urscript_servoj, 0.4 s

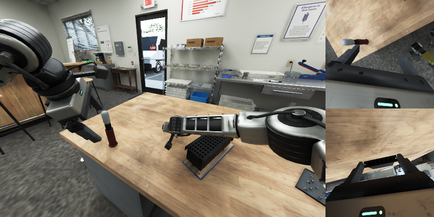R joints 95 -4 -118 67 -125 49 -88, 618 81 83, 70 14 -70, -9 99 11, 93. L joints 104 76 -65 133 -82 102 -2, 347 281 290, 42 0 -91, -78 -51 -36, 108. Torso joints 328. Base. Camera 129 22 471, 87 22 -45, 24 -97 0
servoj([1.6550, -0.0709, -2.0554, 1.1626, -2.1785, 0.8502, -1.5280]) # right
rq_move(39) # right
servoj([1.8168, 1.3303, -1.1379, 2.3283, -1.4283, 1.7813, -0.0280]) # left
rq_move(5) # left
set_torso([0.328])
set_base([0.000, 0.000, 0.0000])

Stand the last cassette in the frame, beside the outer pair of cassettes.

servoj([1.7463, -0.0083, -1.9181, 1.2305, -2.1703, 1.0982, -1.0617]) # right
rq_move(70) # right
set_base([0.000, 0.000, -0.0003])
